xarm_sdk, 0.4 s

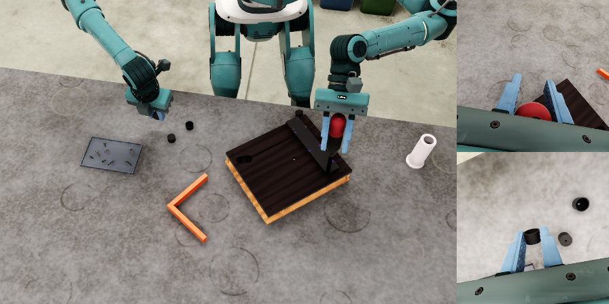R 368 -356 817, -16 7 -98, 38 92 1, 22. L 624 48 989, 74 -19 -64, -32 -94 -9, 34. Base. Camera 1154 -239 1830, -54 6 -84, 10 100 0
right.set_servo_cartesian([368.4, -355.5, 816.8, 179.6, -10.2, 157.5])
right.set_gripper_position(166)
left.set_servo_cartesian([624.1, 48.0, 988.6, -171.6, -49.5, -25.0])
left.set_gripper_position(261)
base.move(0.0, 0.0, 0.0)

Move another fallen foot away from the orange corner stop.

right.set_servo_cartesian([355.5, -363.9, 784.7, 180.2, -10.7, 164.9])
right.set_gripper_position(71)
left.set_servo_cartesian([624.3, 48.3, 987.2, -171.7, -49.3, -24.9])
left.set_gripper_position(74)
